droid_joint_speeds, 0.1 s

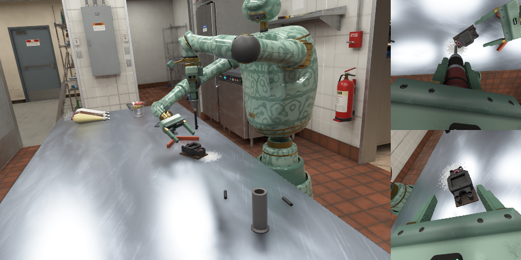R joints 74 19 -87 55 -71 86 -117, 500 -10 75, -40 75 -52, 91 40 -13, 87. L joints 107 29 -86 102 138 -118 -83, 471 103 280, 1 0 -100, -29 -96 0, 34. Torso joints 293. Base. Camera 785 1241 480, -25 -93 -28, -96 28 -8

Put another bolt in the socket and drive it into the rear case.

[0.25, 0.56, -0.17, 0.54, -0.14, -0.08, 1.36, 0.30, 0.00, 0.00, 0.00, 0.00, 0.00, 0.00, 0.00, 0.79, 0.000, 0.000, 0.000, 0.00]
